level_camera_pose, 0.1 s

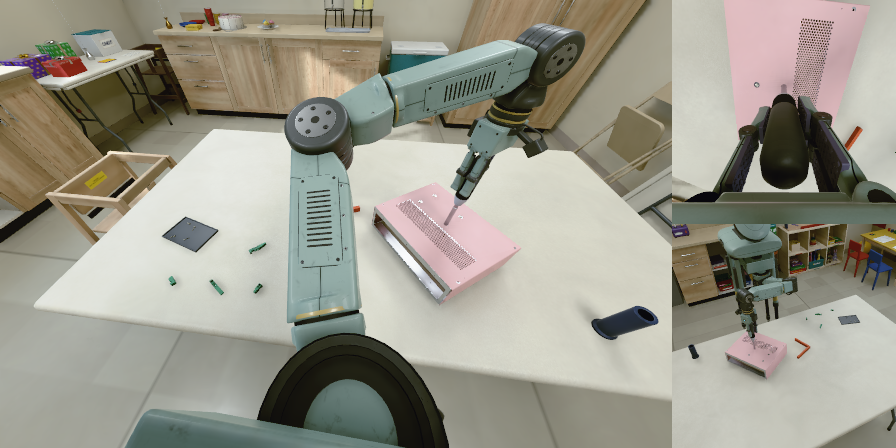R 312 334 421, -1 100 0, -84 -1 -54, 32. Base. Camera 577, 0 75 66, 100 0 0
R578584355499600500416499446032 B500500500

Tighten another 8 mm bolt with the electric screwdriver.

R577579357499600500418499443000
